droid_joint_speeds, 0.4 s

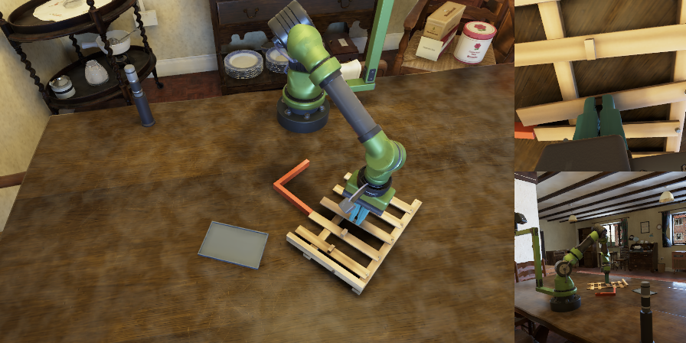R joints 28 47 48 97 -62 70 -118, 435 35 800, -6 -5 -100, 70 71 -8, 7. Camera 884 -242 1508, -66 6 -74, 14 99 -4

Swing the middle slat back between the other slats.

[0.03, 0.00, 0.02, 0.01, 0.00, -0.04, -0.06, 1.00]
